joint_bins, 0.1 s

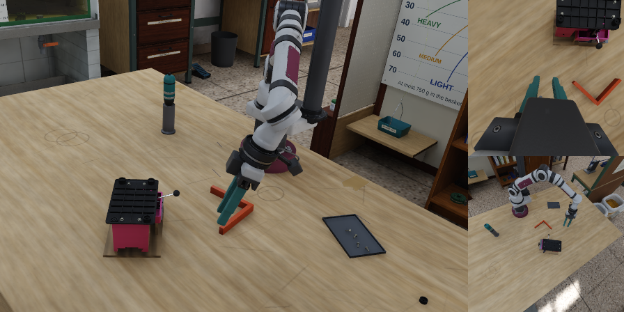R joints -41 45 74 -43 72 74, 436 262 145, 25 -24 -94, -67 -74 1, 26. Camera 973 785 699, -63 -60 -49, -72 68 9

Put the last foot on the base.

120 124 137 131 117 121 84
